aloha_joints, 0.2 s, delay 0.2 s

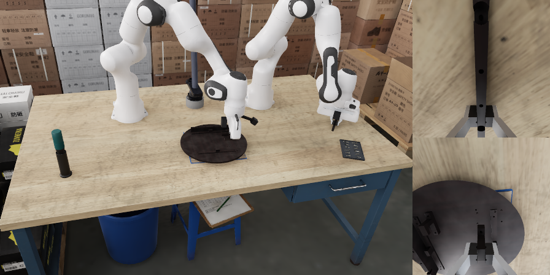R joints 43 27 3 121 -5 32 -30, 456 60 91, 1 -1 -100, 99 -17 1, 10. L joints -23 23 -15 148 32 12 -109, 361 658 24, 0 0 -100, 65 76 0, 9. Camera 1710 -426 961, -80 23 -56, 26 97 4
[-0.405, 0.405, -0.262, 2.576, 0.552, 0.201, -1.902, 0.12, 0.758, 0.467, 0.057, 2.115, -0.083, 0.562, -0.525, 0.12]

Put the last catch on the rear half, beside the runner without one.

[-0.405, 0.405, -0.262, 2.576, 0.552, 0.201, -1.902, 0.00, 0.755, 0.547, 0.078, 2.092, -0.106, 0.494, -0.584, 0.00]
